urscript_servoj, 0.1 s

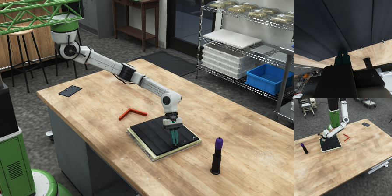R joints 12 57 85 63 -78 -57 -135, 629 -524 54, -20 -44 -88, 91 -42 0, 6. Torso joints 467. Base. Camera -331 -1471 1077, 55 68 -49, 77 -63 -1
servoj([0.2161, 0.9942, 1.4854, 1.1004, -1.3677, -1.0027, -2.3522])
rq_move(239)
set_torso([0.467])
set_base([0.000, 0.000, 0.0000])

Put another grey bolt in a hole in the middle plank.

servoj([0.2189, 0.9916, 1.4854, 1.0949, -1.3663, -1.0010, -2.3503])
rq_move(255)
